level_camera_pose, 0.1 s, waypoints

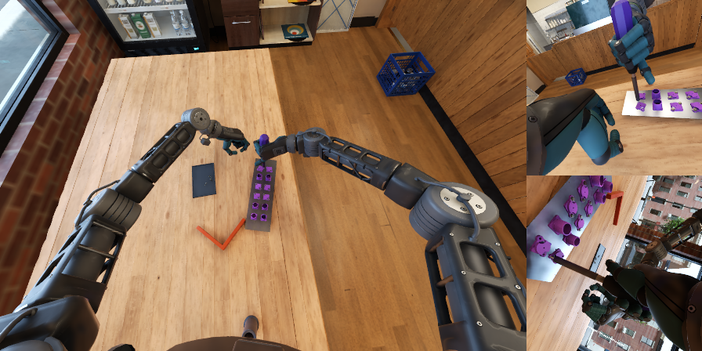R -32 568 394, -66 32 68, -70 5 -71, 0, tips 66 95 79, 21 30 72, 5 27 64, -12 29 63. L -103 652 400, 11 97 -24, -91 0 -42, 3, tips 18 -34 107, 18 -60 108, 6 -43 74, -10 -40 66. Base. Head 7 66. Camera 711, 0 91 41, 100 0 0
R492642349434532568430505429000t500500500i500500500m500500500r500500500 L474663350511597476409500458003t500500500i500500500m500500500r500500500 B500500500 E500500

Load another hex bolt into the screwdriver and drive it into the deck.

R493642348434532568430505429000t498501501i500500495m500503496r500503495 L474663350511596476409500458002m500500499 E497500
